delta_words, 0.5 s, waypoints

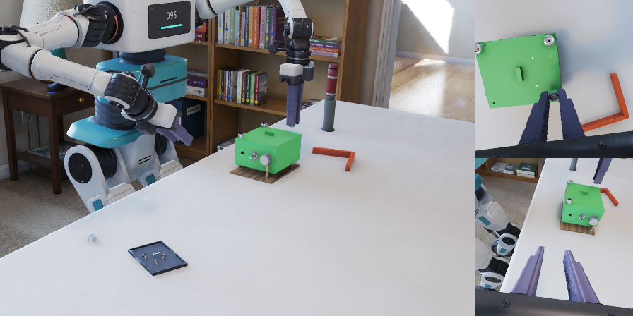R -125 460 1425, 41 61 68, 86 0 -52, 34. L 175 475 1666, -2 100 -2, 51 3 86, 17. Camera 615, 1 34 94, 100 -3 0

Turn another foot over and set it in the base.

R left 61 down 40 near 100 tipnear 18 tipleft 11 L right 1 down 4 tipaway 1 tipright 1 close 17
